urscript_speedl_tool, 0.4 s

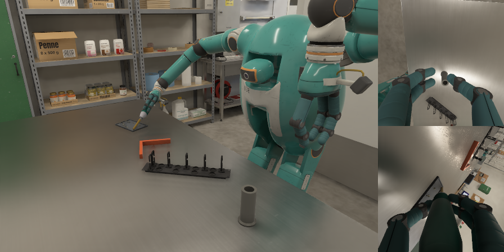R -234 437 1361, -32 43 -85, 38 -76 -53, 26, tips 0 -23 145, 12 21 146, -12 21 146. L 235 218 494, 0 100 0, -85 0 -52, 22, tips 0 20 145, 12 -19 147, -12 -18 146. Base. Camera 1259, -1 36 93, 100 2 0

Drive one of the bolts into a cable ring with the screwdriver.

speedl(in_tool([-0.031, 0.030, -0.039, -0.01, 0.02, 1.03]), a=5) # right
rq_move(231) # right
set_thumb([0.000, 0.000, 0.000]) # right
set_index([0.000, 0.000, 0.000]) # right
set_middle([0.000, 0.000, 0.000]) # right
speedl(in_tool([0.000, 0.000, 0.000, 0.00, 0.00, 0.00]), a=5) # left
rq_move(211) # left
set_thumb([0.000, 0.000, 0.000]) # left
set_index([0.000, 0.000, 0.000]) # left
set_middle([0.000, 0.000, 0.000]) # left
set_base([0.000, 0.000, 0.000])
